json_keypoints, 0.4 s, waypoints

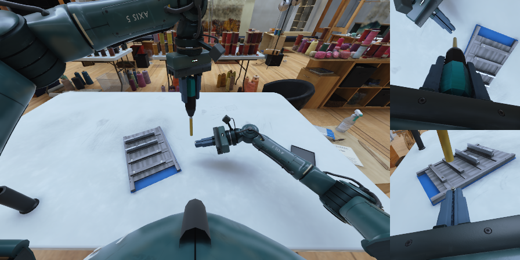R 480 -12 87, -1 96 -27, 100 1 0, 2. L 484 14 302, 0 0 -100, -55 84 0, 34. Base. Head 0 42. Camera 113 0 495, 74 0 -67, 0 -100 0
{"right": {"points": [480.9, -127.5, 119.7, 469.1, -12.1, 86.9, 490.7, -11.9, 87.0]}, "left": {"points": [483.3, 14.0, 422.0, 469.2, 36.6, 302.0, 498.5, -8.2, 302.0]}, "base": [0.0, 0.0, 0.000], "head": [0.001, 0.732]}

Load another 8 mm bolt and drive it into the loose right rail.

{"right": {"points": [480.7, -127.5, 119.6, 469.7, -12.1, 86.9, 489.7, -12.0, 87.0]}, "left": {"points": [479.2, -1.6, 402.6, 474.3, 7.6, 282.7, 485.4, -9.4, 282.6]}, "base": [-0.5, 0.3, 0.000]}
